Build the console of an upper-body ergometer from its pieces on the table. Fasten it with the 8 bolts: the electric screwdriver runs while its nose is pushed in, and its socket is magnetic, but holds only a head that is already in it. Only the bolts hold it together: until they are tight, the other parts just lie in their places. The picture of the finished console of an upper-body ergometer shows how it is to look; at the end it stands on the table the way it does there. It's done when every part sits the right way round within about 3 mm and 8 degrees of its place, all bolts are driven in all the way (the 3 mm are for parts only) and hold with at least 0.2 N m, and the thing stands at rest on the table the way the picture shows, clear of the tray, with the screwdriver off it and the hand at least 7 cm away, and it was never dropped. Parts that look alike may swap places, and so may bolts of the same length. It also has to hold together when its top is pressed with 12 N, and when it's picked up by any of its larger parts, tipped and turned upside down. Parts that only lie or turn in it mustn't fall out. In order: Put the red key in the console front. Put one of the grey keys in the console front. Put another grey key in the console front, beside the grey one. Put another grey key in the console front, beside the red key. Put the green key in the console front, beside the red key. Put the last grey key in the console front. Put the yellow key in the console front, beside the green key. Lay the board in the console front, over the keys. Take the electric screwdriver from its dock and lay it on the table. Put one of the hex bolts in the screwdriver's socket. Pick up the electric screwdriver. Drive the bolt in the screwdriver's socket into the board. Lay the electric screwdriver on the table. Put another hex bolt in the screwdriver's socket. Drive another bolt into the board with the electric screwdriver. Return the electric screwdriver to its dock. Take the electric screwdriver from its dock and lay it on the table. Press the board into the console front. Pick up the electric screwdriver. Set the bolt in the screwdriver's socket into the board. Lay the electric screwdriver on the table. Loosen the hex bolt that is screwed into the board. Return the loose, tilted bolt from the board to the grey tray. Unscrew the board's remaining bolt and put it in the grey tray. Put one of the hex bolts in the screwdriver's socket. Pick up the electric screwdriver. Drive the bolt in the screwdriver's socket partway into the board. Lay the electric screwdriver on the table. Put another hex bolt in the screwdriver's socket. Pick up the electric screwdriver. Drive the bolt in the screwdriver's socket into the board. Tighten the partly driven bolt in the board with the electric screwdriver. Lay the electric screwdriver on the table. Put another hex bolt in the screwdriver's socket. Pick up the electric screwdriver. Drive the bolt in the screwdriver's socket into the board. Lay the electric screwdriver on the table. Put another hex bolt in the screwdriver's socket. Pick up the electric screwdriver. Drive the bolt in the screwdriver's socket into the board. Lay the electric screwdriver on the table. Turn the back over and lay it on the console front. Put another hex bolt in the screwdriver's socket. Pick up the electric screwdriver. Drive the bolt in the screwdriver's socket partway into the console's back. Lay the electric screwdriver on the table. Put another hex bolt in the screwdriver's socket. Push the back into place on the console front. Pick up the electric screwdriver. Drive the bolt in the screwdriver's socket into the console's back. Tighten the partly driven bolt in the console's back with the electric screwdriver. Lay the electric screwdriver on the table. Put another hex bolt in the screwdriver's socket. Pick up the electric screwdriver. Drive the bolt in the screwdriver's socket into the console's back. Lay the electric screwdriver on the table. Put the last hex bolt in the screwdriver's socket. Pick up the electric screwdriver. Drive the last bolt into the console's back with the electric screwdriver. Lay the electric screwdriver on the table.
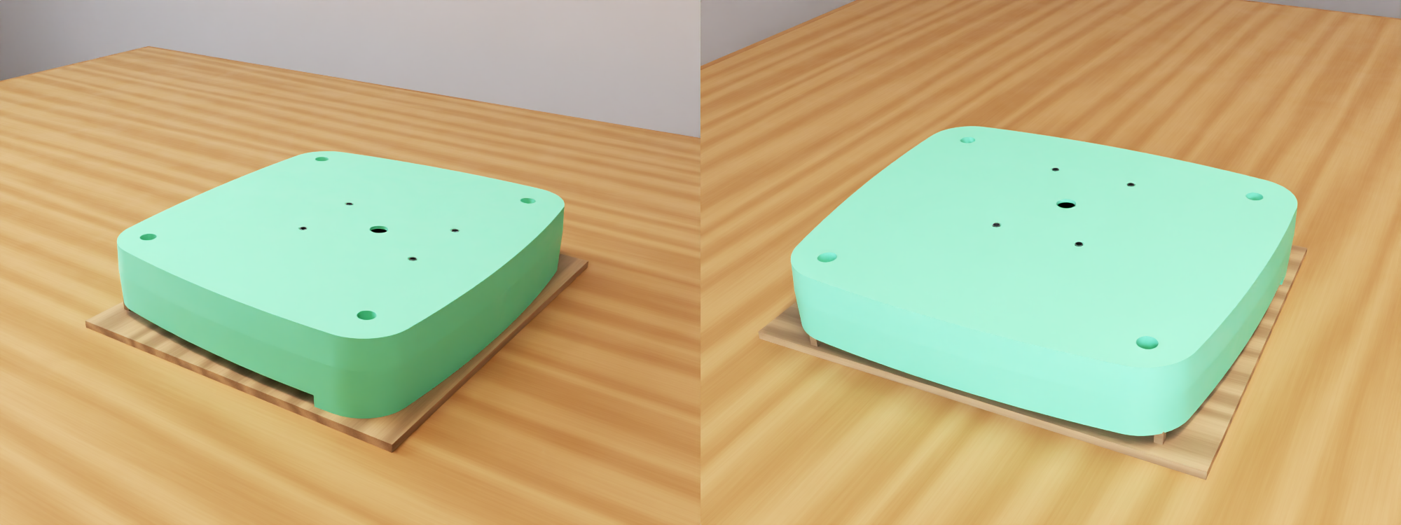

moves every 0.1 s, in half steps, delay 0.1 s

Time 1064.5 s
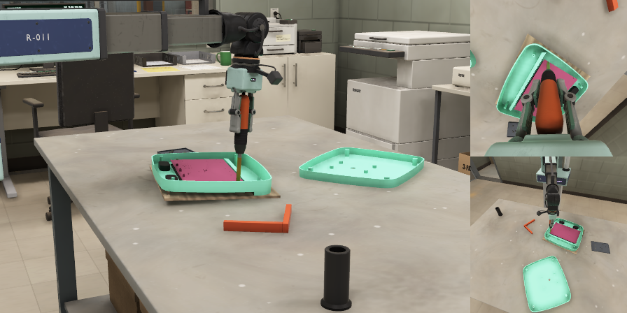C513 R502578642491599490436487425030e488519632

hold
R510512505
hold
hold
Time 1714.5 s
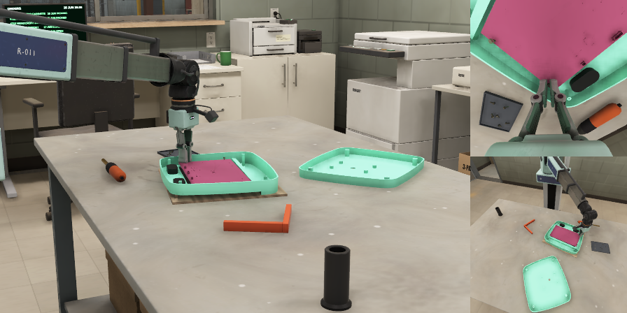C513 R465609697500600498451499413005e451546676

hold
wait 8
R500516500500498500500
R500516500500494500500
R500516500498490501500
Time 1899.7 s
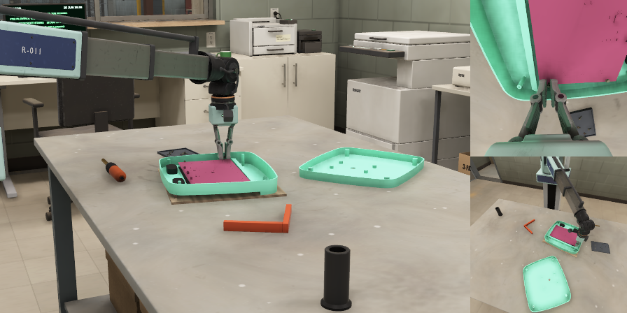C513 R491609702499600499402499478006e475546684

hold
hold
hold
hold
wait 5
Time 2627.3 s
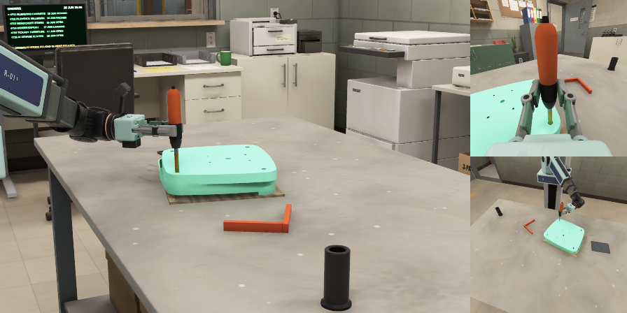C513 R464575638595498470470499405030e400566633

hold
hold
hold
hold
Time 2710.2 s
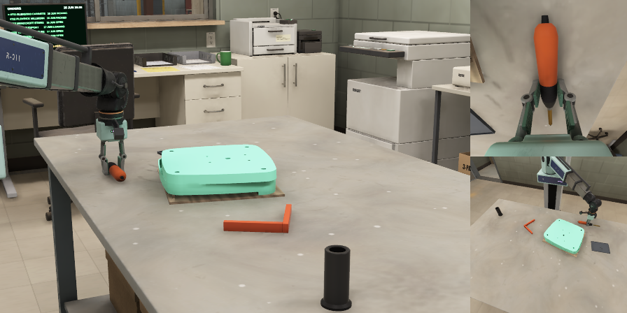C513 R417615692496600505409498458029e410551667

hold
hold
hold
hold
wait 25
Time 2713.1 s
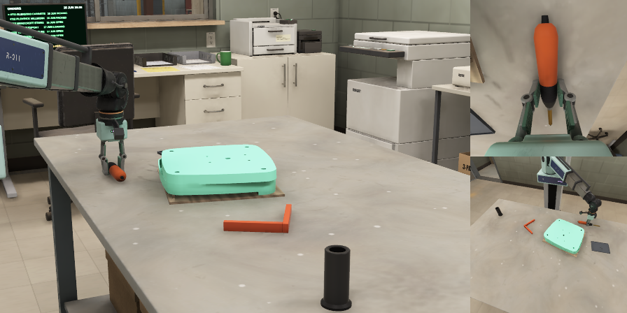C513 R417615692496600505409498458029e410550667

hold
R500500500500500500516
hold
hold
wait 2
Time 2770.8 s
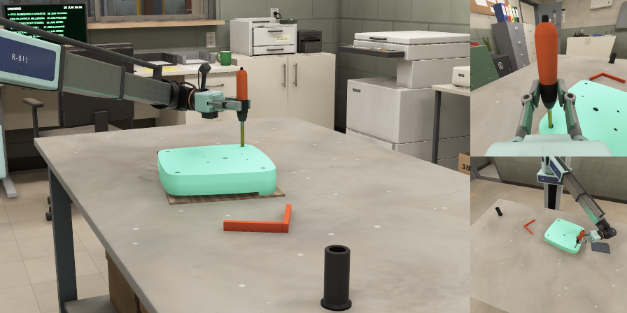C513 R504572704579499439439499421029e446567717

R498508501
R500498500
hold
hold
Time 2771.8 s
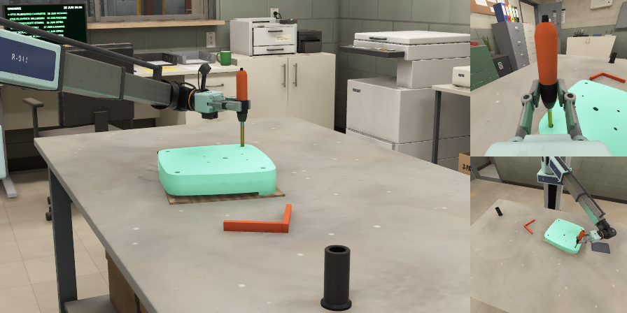C513 R504573704579499439439499421029e446567717

R497506499
R497506499
R499506498
R500506500
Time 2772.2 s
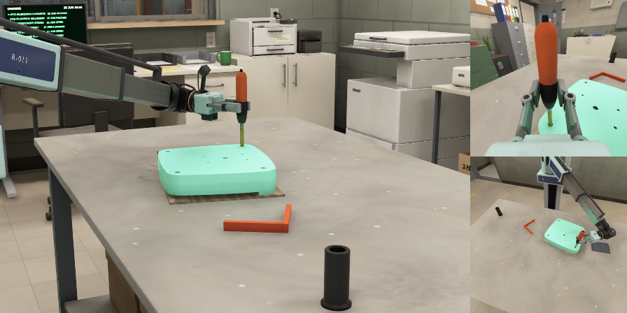C513 R504574704579499439439499421029e446568717

R500506500
R498506501
R498506501
R498506501
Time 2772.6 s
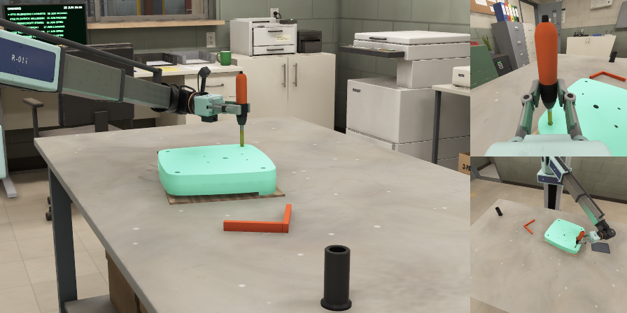C513 R504575704579499439439499421029e446569717

R500498500
hold
hold
hold
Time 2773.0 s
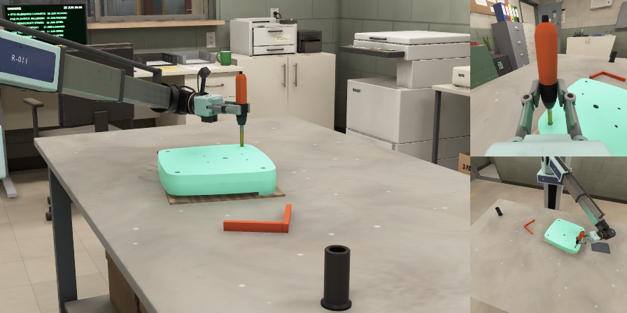C513 R504575704579499439439499421029e446570717

hold
hold
hold
hold
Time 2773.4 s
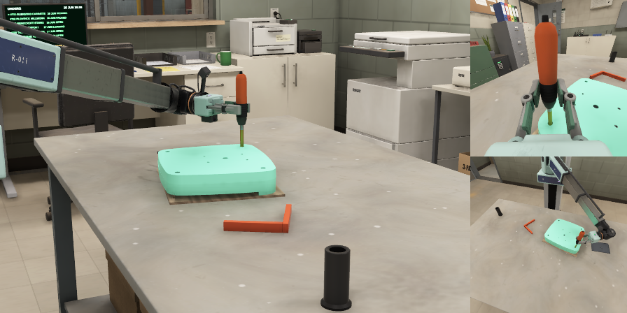C513 R504575704579499439439499421029e446569717

hold
hold
hold
hold
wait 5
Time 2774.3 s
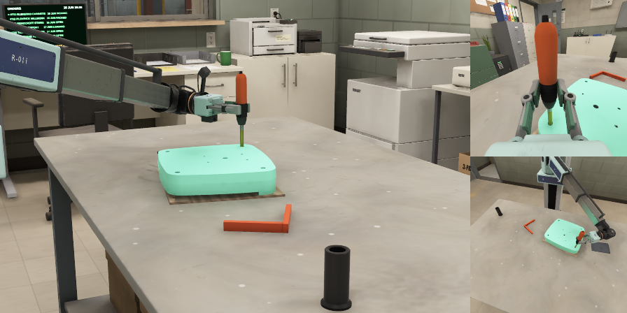C513 R504575704579499439439499421029e446569717

hold
hold
hold
hold
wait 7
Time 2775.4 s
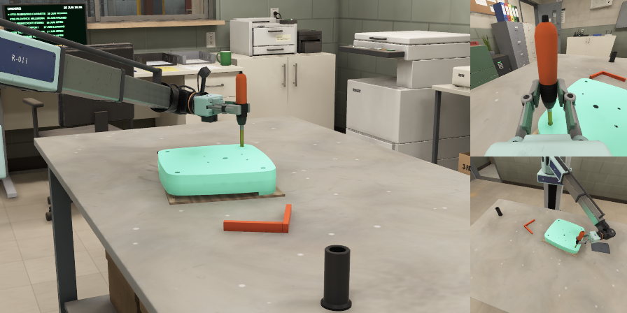C513 R504575704579499439439499421029e446569717

hold
hold
hold
hold
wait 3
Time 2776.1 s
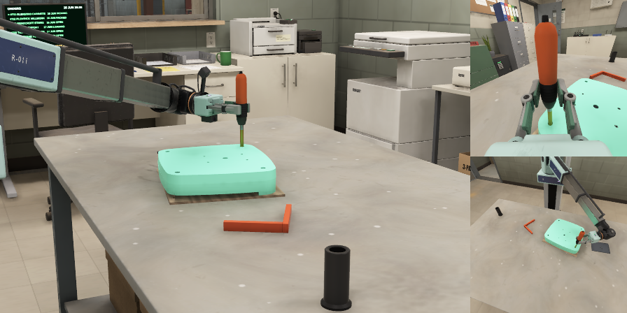C513 R504575704579499439439499421029e446569717

R500502500
R498504501
R498508501
hold
R500508500
hold
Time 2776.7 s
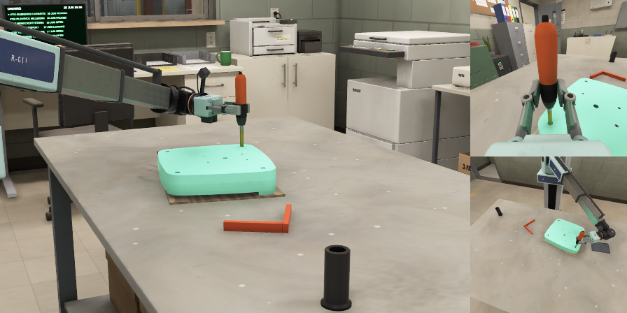C513 R504575704579499439439499421029e446570718

hold
hold
R501508502
hold
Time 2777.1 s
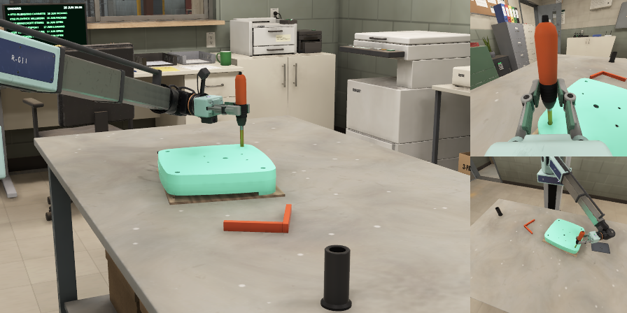C513 R504575704579498439439499421029e446570717

hold
R500506500
hold
hold
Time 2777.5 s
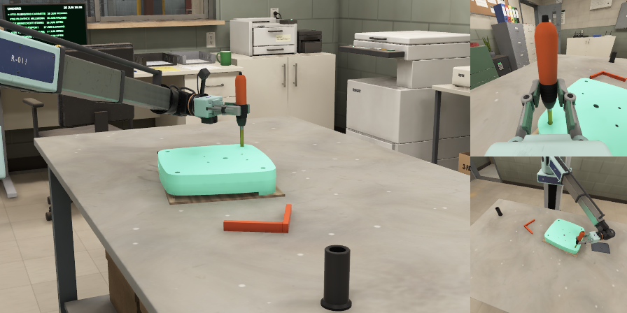C513 R504575704579498439439499421029e446571718

hold
hold
R501506502
hold
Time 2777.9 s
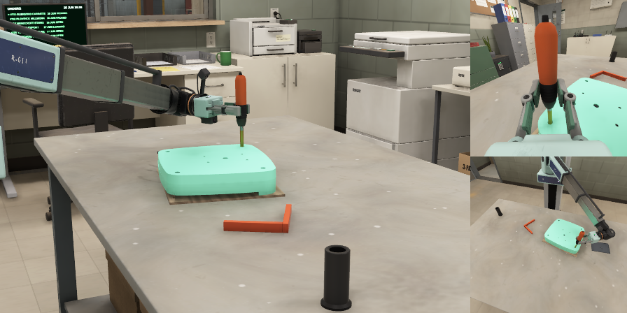C513 R504576704579498439439499421029e446571717

hold
R500506500
hold
R502506499
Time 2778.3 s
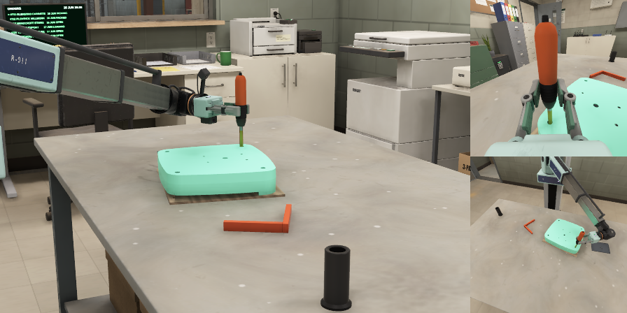C513 R503576704579499439439498421029e446570718

hold
R500506500
hold
hold
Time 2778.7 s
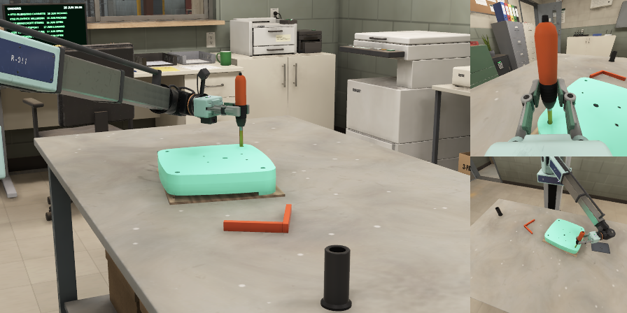C513 R503576704579499439439499421029e446570718

hold
hold
hold
hold
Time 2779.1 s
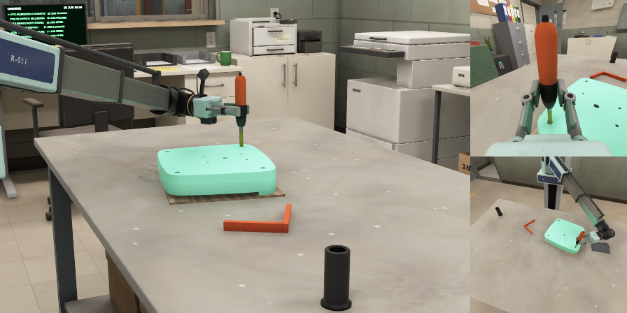C513 R503576704580498440440498420029e445571717

hold
hold
hold
R500508500
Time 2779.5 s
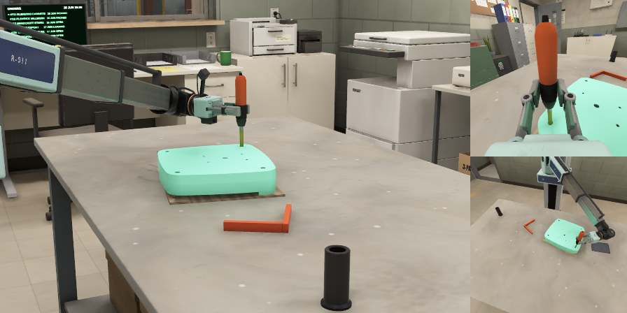C513 R503576704579498439439499421029e446571718

hold
hold
hold
hold
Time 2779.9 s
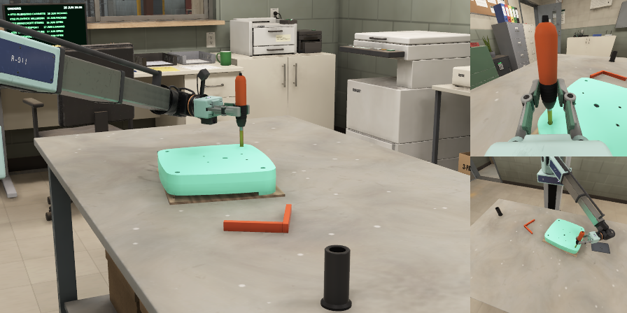C513 R503576704579498439439499421029e446571718

hold
hold
hold
hold
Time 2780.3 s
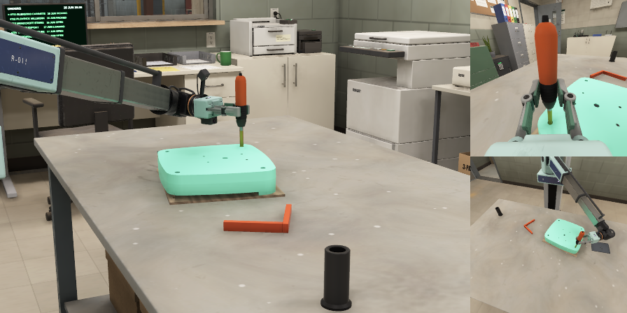C513 R503576704579498439439499421029e446571718

hold
R500508500
hold
hold
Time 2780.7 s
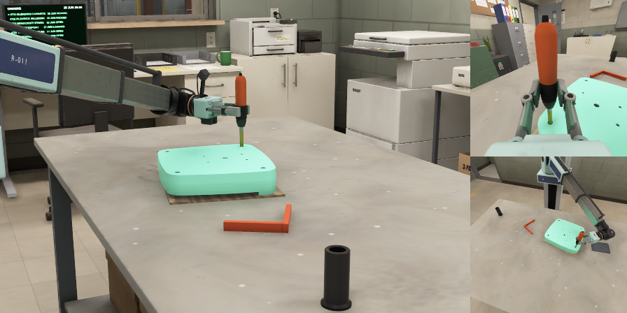C513 R503576704579498439439499421029e446571718

R501506502
hold
hold
R500506500
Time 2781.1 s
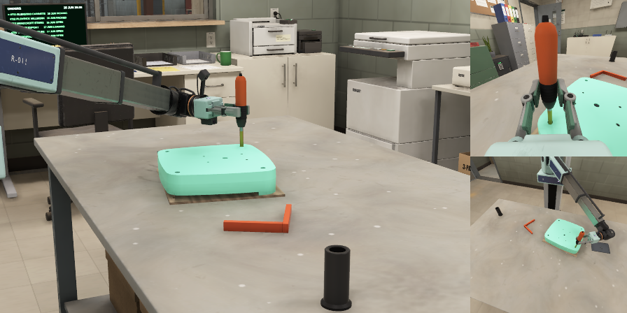C513 R503576704579498439439499421029e446571718

hold
hold
hold
hold
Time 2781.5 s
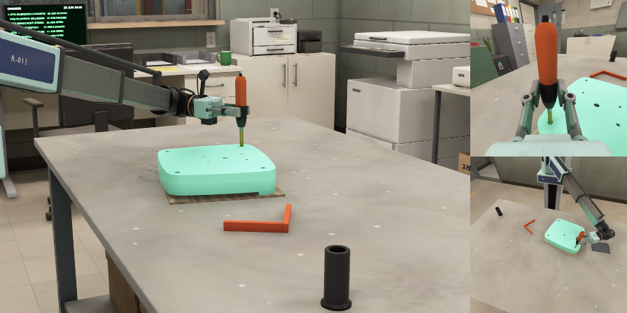C513 R503576704579498439439499421029e446571718

hold
hold
hold
hold
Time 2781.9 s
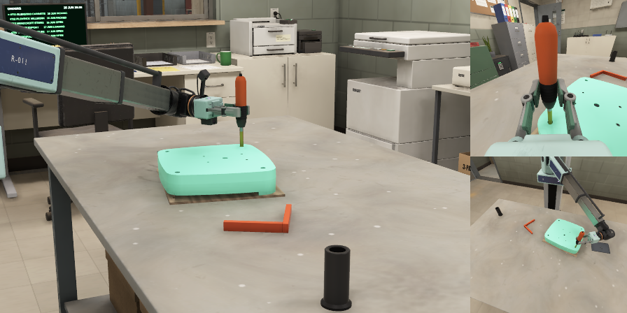C513 R503576704579498439439499421029e446571718

R500506500
hold
R500506500
hold
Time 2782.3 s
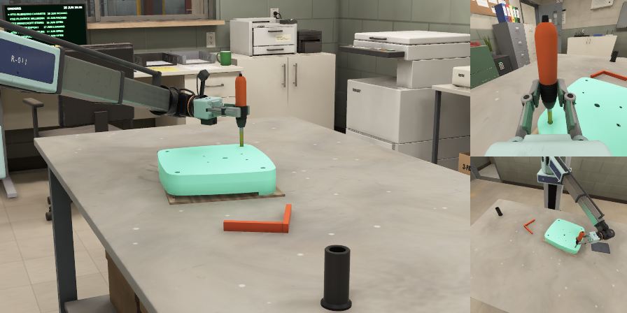C513 R503576704579498439439499421029e446571717

hold
R500508500
hold
R500506500
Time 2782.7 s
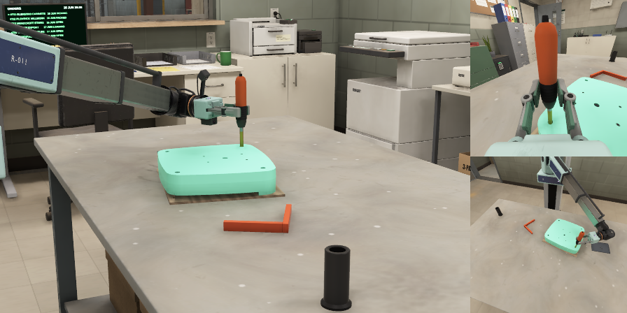C513 R503577704579498439439499421029e446572718

hold
hold
hold
hold
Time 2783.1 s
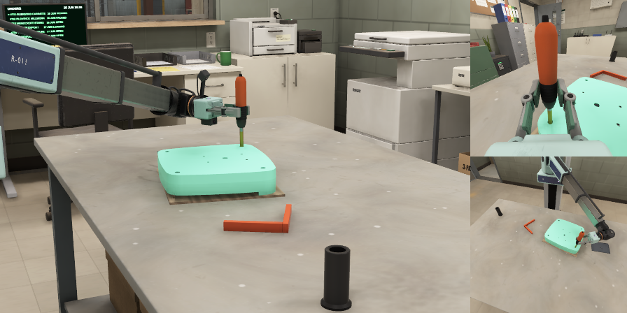C513 R503577704579498439439499421029e446572718

hold
hold
R500504500
R500500500
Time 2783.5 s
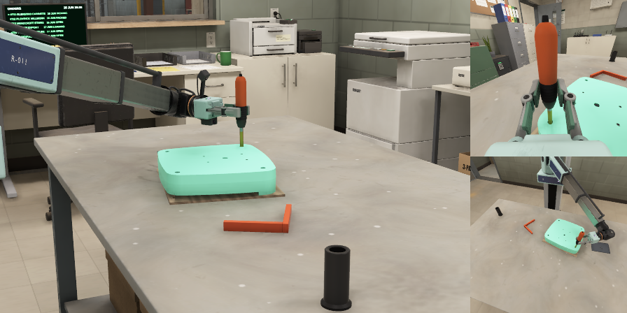C513 R503577704579498439439499421029e446572718

R500498500
hold
hold
hold
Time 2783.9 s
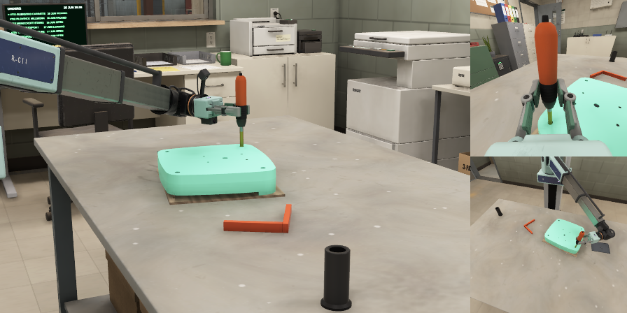C513 R504576704579499439439499421029e446571718

R500502500
hold
hold
hold
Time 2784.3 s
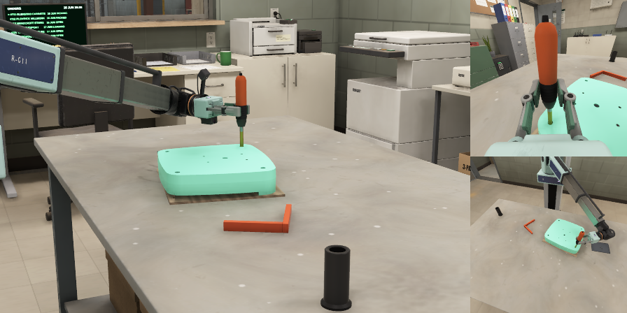C513 R504576704579499439439499421029e446571718

hold
hold
hold
R500500500
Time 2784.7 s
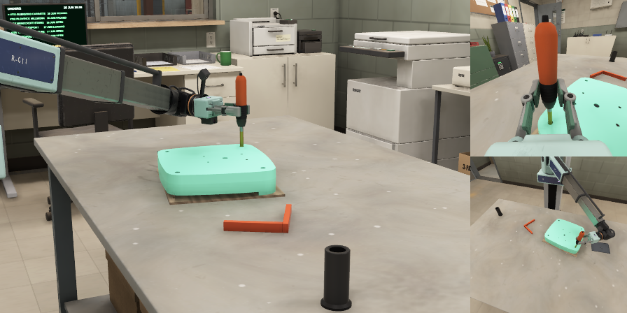C513 R504576704579499439439499421029e446571718

hold
hold
hold
hold
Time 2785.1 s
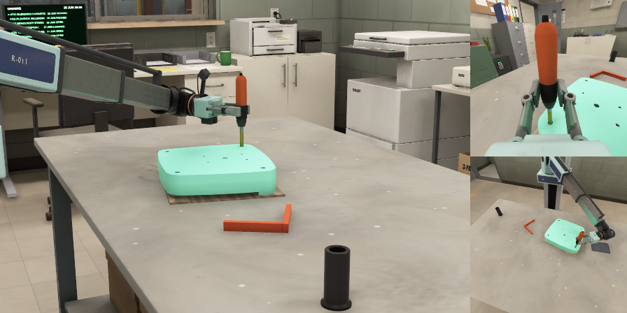C513 R504576704579499439439499421029e446571717

hold
hold
hold
hold
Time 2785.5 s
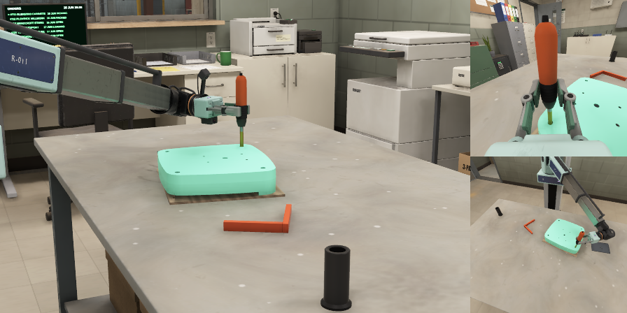C513 R504576704579499439439499421029e446571717

hold
hold
hold
hold
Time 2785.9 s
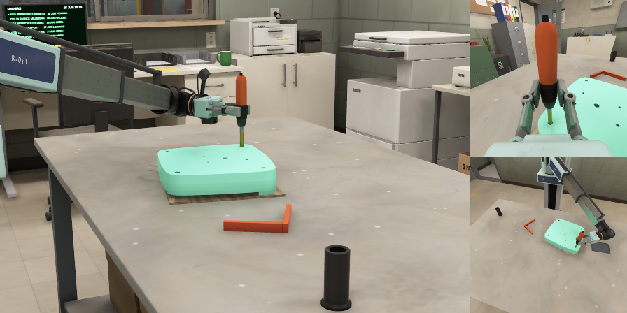C513 R504576704579499439439499421029e446571717

hold
hold
hold
hold
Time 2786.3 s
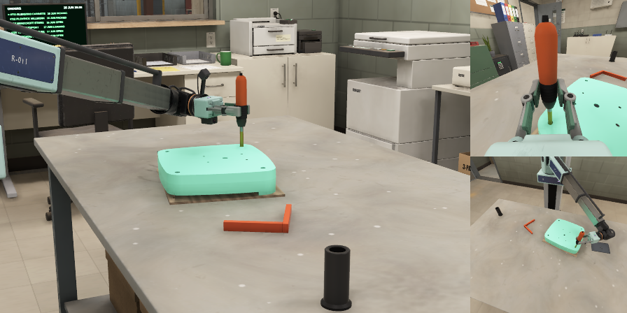C513 R504576704579499439439499421029e446571717

hold
hold
hold
hold
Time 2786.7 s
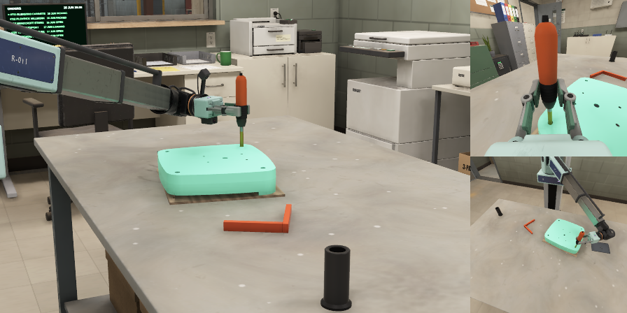C513 R504576704579499439439499421029e446571717

hold
hold
hold
hold
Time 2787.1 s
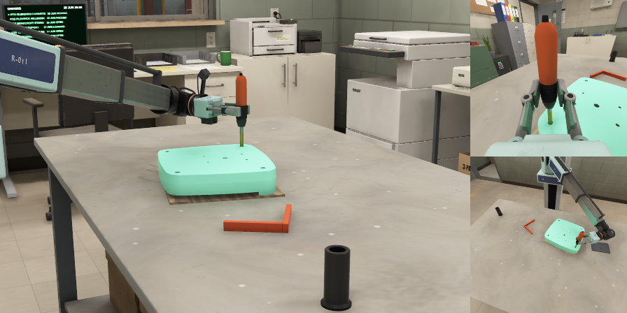C513 R504576704579499439439499421029e446571717

hold
hold
hold
hold
